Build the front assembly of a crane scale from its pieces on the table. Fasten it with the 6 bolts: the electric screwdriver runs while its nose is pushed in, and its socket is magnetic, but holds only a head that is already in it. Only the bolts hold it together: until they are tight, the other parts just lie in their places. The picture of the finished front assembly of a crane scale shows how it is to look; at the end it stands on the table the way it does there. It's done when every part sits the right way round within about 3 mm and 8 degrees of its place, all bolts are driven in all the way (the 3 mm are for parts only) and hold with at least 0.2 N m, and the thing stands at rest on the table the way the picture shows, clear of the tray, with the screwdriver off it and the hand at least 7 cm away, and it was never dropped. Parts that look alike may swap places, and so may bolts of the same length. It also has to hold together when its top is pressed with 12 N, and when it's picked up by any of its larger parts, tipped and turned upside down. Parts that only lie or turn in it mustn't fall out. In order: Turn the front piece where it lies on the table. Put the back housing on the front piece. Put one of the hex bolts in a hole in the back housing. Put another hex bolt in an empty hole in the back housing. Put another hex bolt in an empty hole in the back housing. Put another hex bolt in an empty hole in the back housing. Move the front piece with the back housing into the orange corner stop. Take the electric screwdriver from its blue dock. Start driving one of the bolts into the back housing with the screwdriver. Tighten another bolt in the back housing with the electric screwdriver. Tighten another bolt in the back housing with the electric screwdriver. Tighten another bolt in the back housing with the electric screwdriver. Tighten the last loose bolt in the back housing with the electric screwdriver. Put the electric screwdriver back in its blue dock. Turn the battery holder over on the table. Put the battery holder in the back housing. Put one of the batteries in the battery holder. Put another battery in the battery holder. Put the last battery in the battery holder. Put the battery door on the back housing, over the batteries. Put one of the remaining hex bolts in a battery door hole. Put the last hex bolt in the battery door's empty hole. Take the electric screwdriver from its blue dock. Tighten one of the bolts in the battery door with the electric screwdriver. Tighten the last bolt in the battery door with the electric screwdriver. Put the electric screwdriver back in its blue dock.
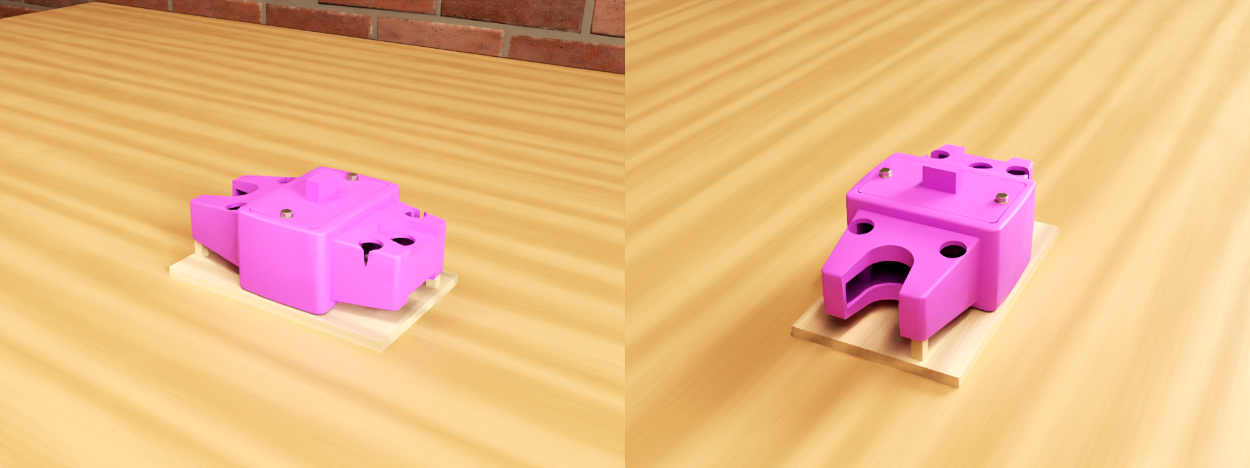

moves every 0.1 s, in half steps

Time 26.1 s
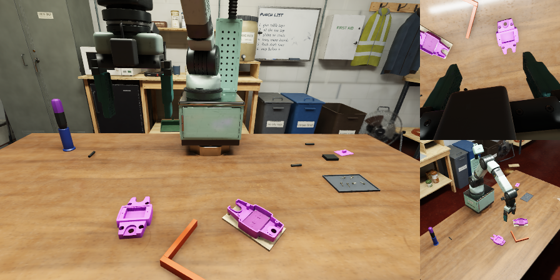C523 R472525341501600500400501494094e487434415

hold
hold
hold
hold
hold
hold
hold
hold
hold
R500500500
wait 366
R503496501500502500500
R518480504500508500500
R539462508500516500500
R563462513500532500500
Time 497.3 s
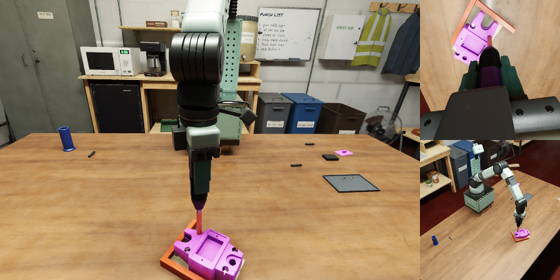C523 R500558336501600500471500596032e509449399

hold
R501506502
R501508502
hold
hold
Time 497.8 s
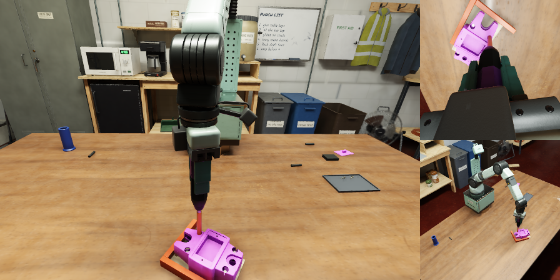C523 R500559336501600500471500596032e509449399

hold
R500508500
hold
hold
hold
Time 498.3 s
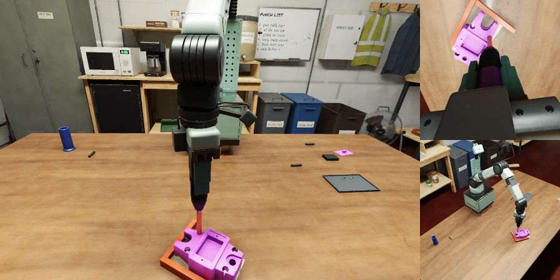C523 R500559336501600500471500596032e509450399

hold
R501508502
hold
hold
hold
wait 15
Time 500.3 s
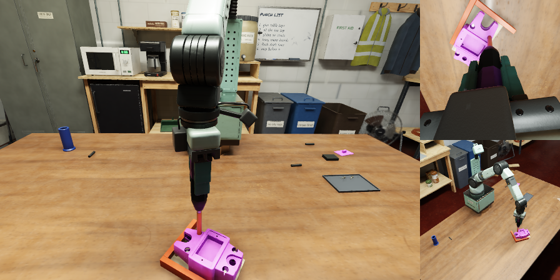C523 R500559336501600500471500596032e509450399

R499506504497500499500
R497502509494500496500
R496498512491500492500
R494496515491500492500
R502492512
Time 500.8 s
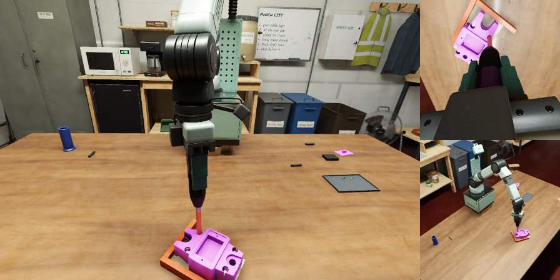C523 R499558338505600493471508595032e506446402

R513488508499500496500
R521484506499488498500
R523484507499472498500
R519490506500458500500
R508494504500452500500
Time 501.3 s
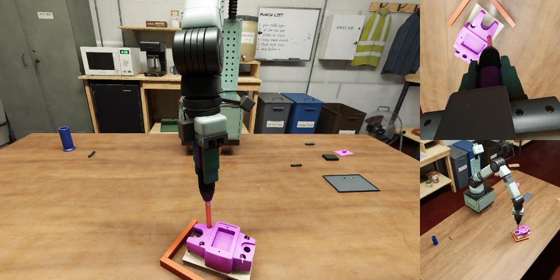C523 R504556340507600495450508587032e505444404

R500496500498448501500
R498496494497442499500
R498496494499438498500
R498498494500436500500
R499498492500434500500
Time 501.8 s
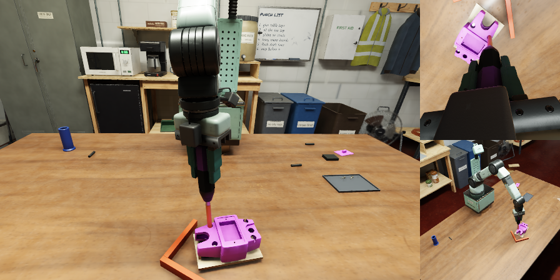C523 R503556339508600499412508547032e499445402

R499496492499434498500
R497496491499438498500
R497496491499438498500
R494496487500442500500
R489496487500446500500
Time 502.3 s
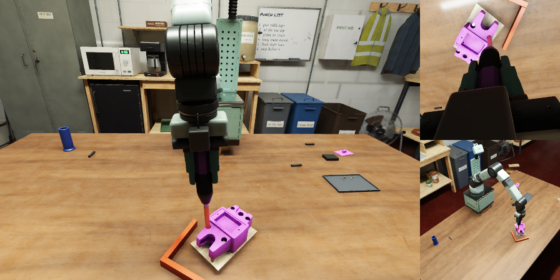C523 R502556336508600504401508493032e493448400

R485498486499454498500
R480498484499460498500
R475498483499472498500
R473498484
R469500483
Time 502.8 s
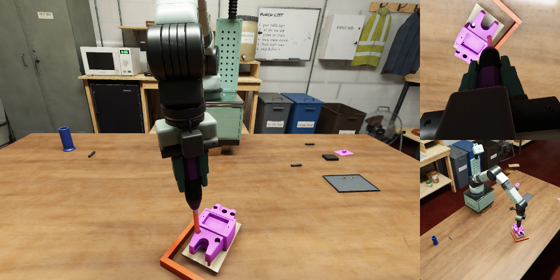C523 R496556332508600506406509468032e488452397

R472504484
R479506488
R492500494500500500500
hold
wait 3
R500498500
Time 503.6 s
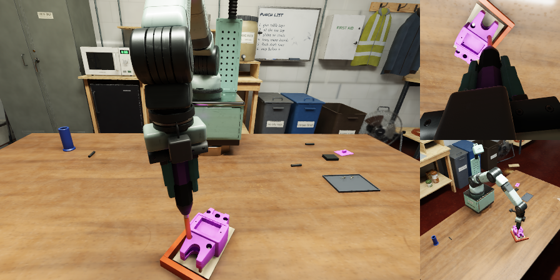C523 R493557330507600505406509468032e486454396

R496500499
R496502499
R497502499
R500502500
R500502500
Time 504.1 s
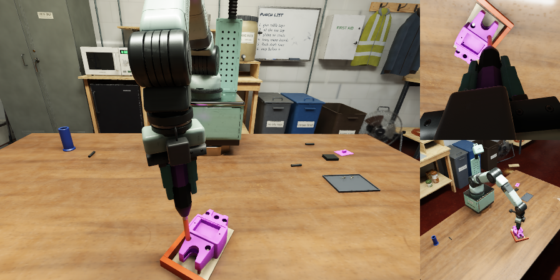C523 R492558330507600505406509468032e486455395

R500504500
R500506500
R500498500
hold
hold
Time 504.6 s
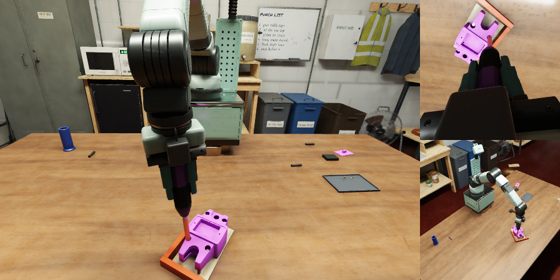C523 R492558330507600505406509468032e486455395

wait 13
R498498501
R495498504497500499500
R491498505495500497500
R489498506495500497500
R488498502
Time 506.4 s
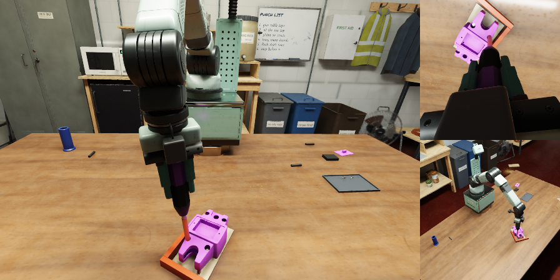C523 R491558331510599503406510468032e484454397

R487498498498500501500
R486498496499500498500
R485498494
R485496494499500498500
R485498494499500498500
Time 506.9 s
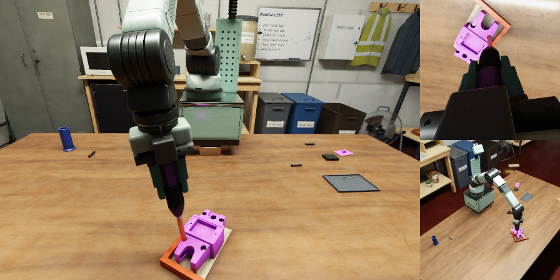C523 R488558330513599503406513468032e481455396

R484498495499500498500
R483496493
R484494495499502503500
R488492496
R491490497
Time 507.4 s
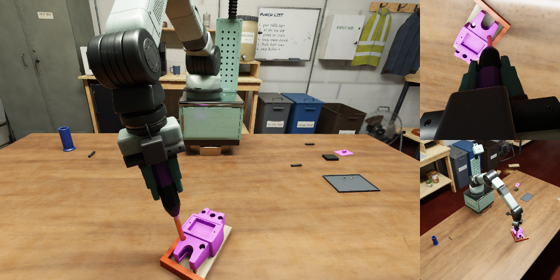C523 R486558330518598504407518469032e477456396

R492488496496500508500
R492490496
R492492496
R495492497
R499494498497500509500
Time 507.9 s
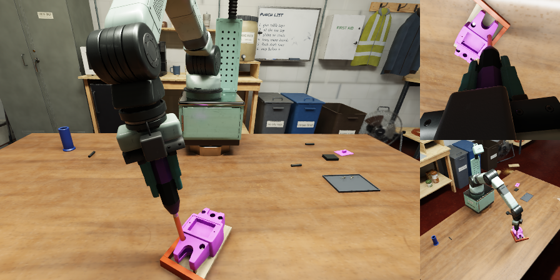C523 R486556330517598504407518468032e478455397

R504498499495500510500
R506498500495500510500
R506498500497500509500
R509498501497500509500
R509496501496500508500
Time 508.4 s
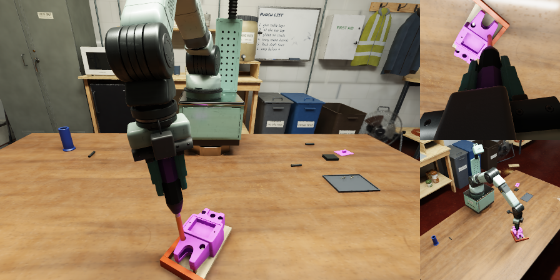C523 R488556330512599503406512468032e482454397

R509496501496500508500
R509496501498502507500
R511498501499500509500
R509498503
R512498504499500504500
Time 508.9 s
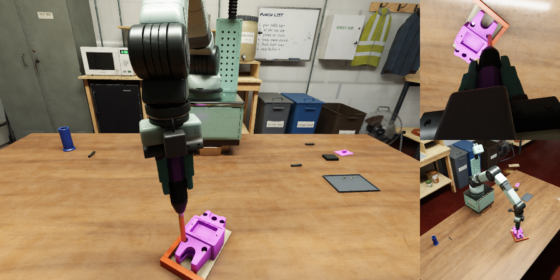C523 R491556331506600501406506468032e486452398

R509496503500500506500
R511492503498500507500
R509488501500500506500
hold
hold
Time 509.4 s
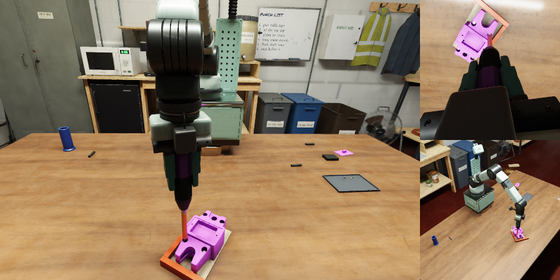C523 R493555331501600500405501468032e490450398

hold
hold
hold
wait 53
R494486506498502501500
R482462516498504501500
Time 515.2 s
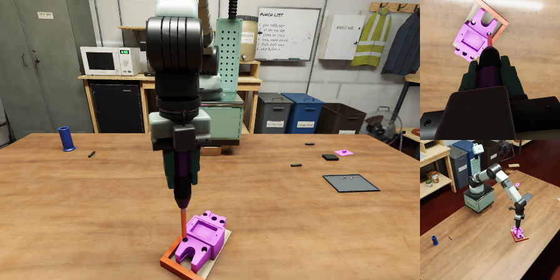C523 R492553332500600500405500469032e490449399

R465444529500508500500
R447440543502512499500
R431448557500514500500
R426460563500516500500
R425470565500518500500
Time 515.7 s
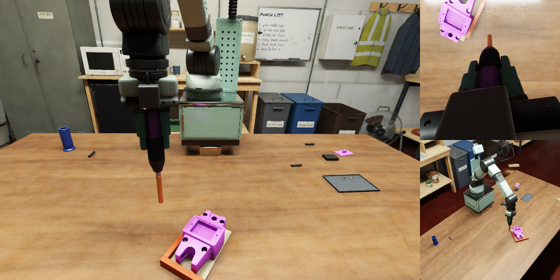C523 R478541343501600500402500479032e484437412

R425478567502520499500
R426484569502520499500
R425486572500522500500
R422484575500522500500
R421482573501524502500
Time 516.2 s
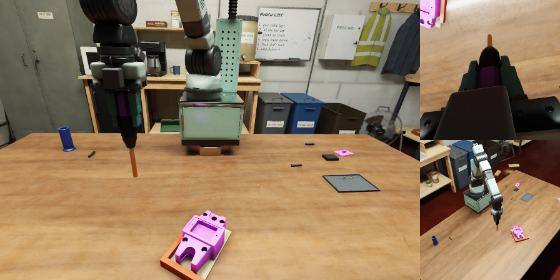C523 R458537362501600500400501498032e479430424

R424482570501524502500
R429484566500524500500
R426486569502524499500
R424486568502524499500
R421488567500526500500
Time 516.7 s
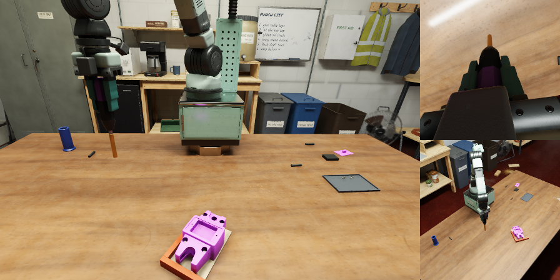C523 R436533382501600500403501522032e475426434

R420490569500526500500
R423492566500526500500
R422492568500526500500
R420490569501526502500
R422490568501526502500
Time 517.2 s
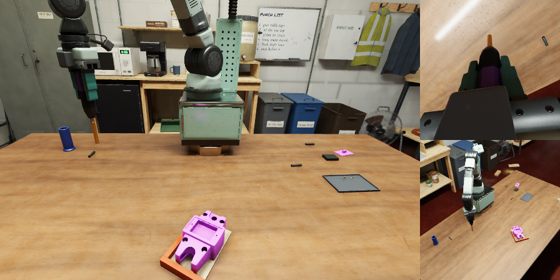C523 R415531400500600500411501545032e468425440

R421492567500526500500
R420498569500524500500
R422500568501524502500
R425500567500524500500
R426498569500524500500
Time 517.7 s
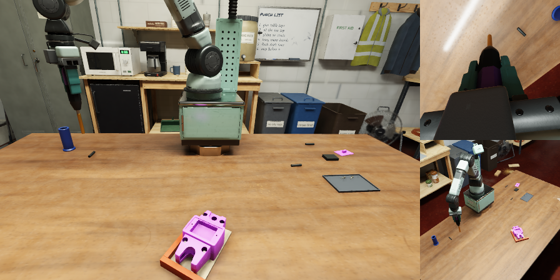C523 R394531418501600499423501564032e459428443

R425496567500524500500
R425494567501522502500
R420496571501522502500
R424498570500520500500
R420500571500520500500
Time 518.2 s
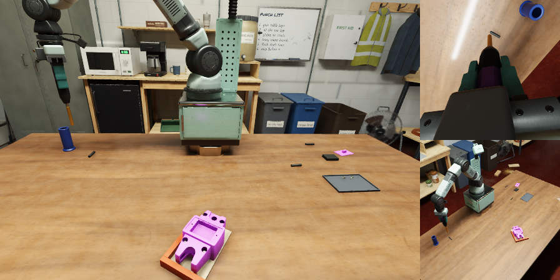C523 R376531434500600499436501577032e447434447

R420504569500520500500
R419508567501518502500
R425510561501516502500
R436512555500514500500
R448518545500510500500
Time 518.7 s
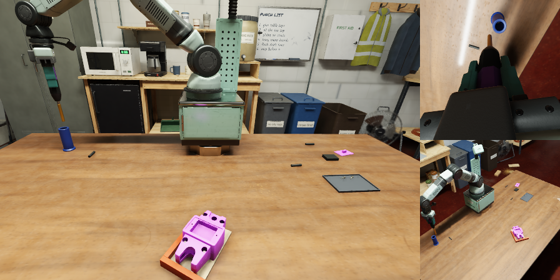C523 R356533451501600499449501586032e432446452

R460522532501506502500
R475518519
R488508508
R498500501500500500500
hold
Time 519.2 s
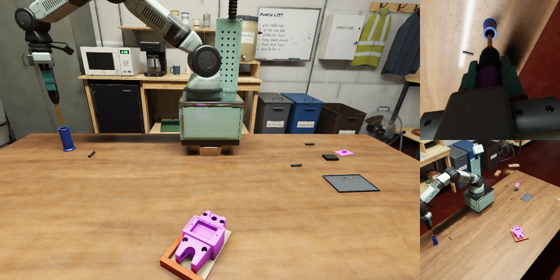C523 R350537455500600499451500587032e427451454

hold
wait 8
R500504500
R501514502
R501520502
R500522500
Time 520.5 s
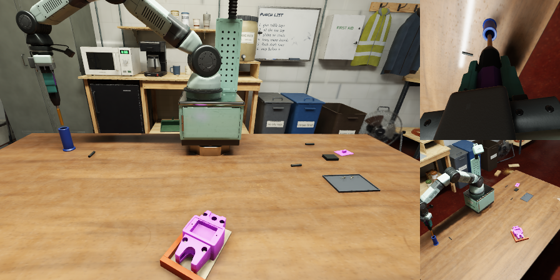C523 R350540456500600500451500587032e427452453

R500532500
R500552500
R500564500
R499564496
R499566498
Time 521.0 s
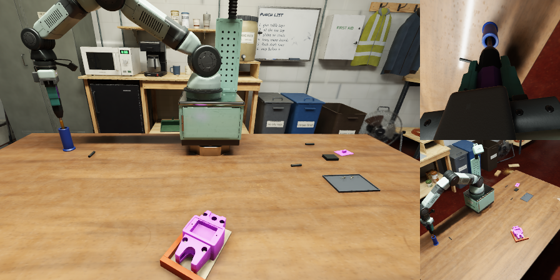C523 R350553455500600499452500587032e423457453

R500568500
R501552502
R502524499
hold
hold
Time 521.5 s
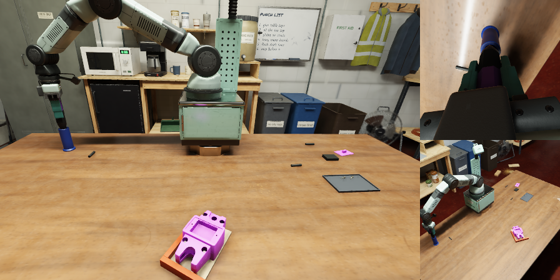C523 R350564455500600500452500587032e420462452

hold
hold
R501500502
R501502502
R501506502
R501506502
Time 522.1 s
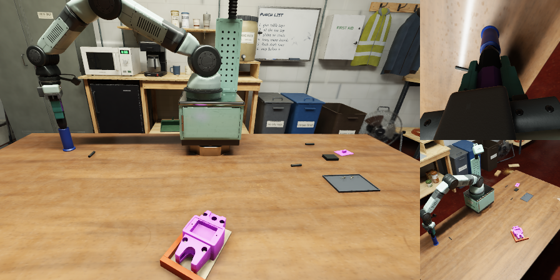C523 R350565456500600500452500587032e419463452

R499506503
R498506501
R500506500
R500498500
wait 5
R500500500500500500514
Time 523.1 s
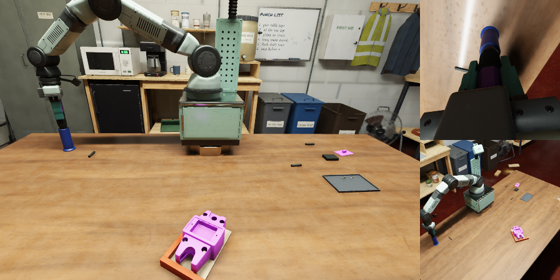C523 R350566456500600499452500587032e419463453

hold
hold
R500500500
hold
R500494500
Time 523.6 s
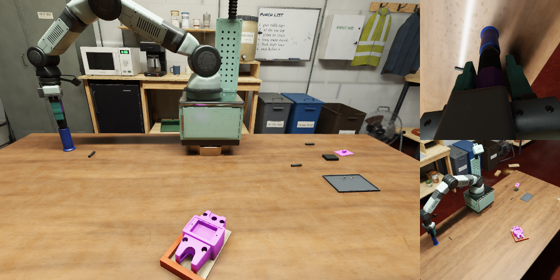C523 R350566456500600499452500587046e419463453

R500484500500500500514
R499458498
R501432497
R501414497
R501410497
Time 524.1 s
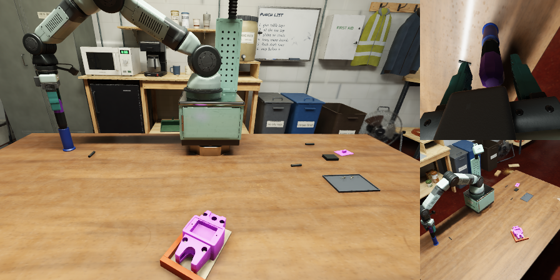C523 R350553455500600499451500587060e423457453

R502434499
hold
R502496499
hold
R500500500
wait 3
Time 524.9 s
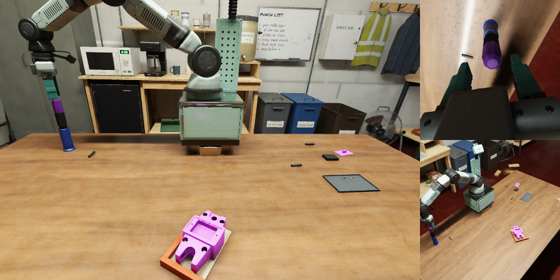C523 R350545455500600499451500587060e425453453

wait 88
R506488492500498500516
R515466480500494500500
R528450463500488500500
R541448446500482500500
R556454433500478500500
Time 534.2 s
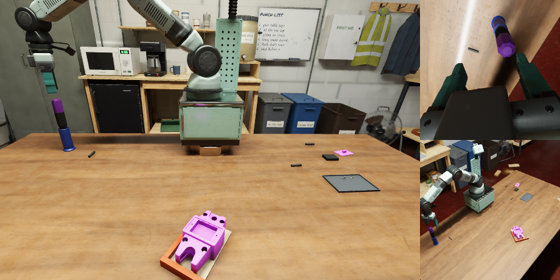C523 R355537450500600499446500584076e432446451

R564462426500476500500
R568470425499474498500
R569476422499472498500
R570480426502472499500
R571482430502470499500
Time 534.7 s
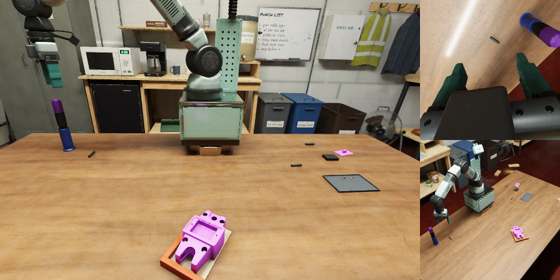C523 R372529430500600499428501569076e447435445

R573484433499470498500
R576486437499470498500
R582486437500468500500
R586490442500468500500
R590490442500466500500
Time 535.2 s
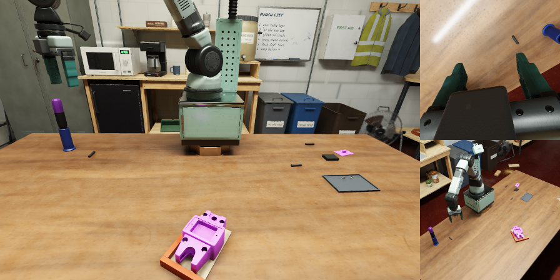C523 R395524411500600500410500543076e460428443

R586492448500466500500
R587494450499464498500
R587498456499464498500
R595498457499462498500
R598496459500464500500
